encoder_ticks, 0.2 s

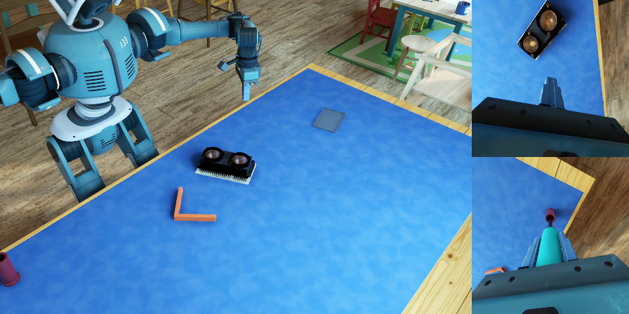R joints 89 100 -74 106 -86 104 -120, 307 -527 263, 0 -1 -100, -81 -59 0, 33. L joints 80 65 -63 111 92 -108 103, 411 310 258, 0 0 -100, -83 55 0, 0. Torso joints 376. Base. Camera 1228 -628 1056, -51 56 -65, 73 68 2
3059,3189,1204,3255,1068,3229,687,33,2954,2785,1331,3316,3098,822,3214,0,376,0,0,2048

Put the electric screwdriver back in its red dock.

3051,3192,1196,3257,1065,3213,684,0,2953,2786,1330,3316,3098,823,3214,0,376,0,0,2048
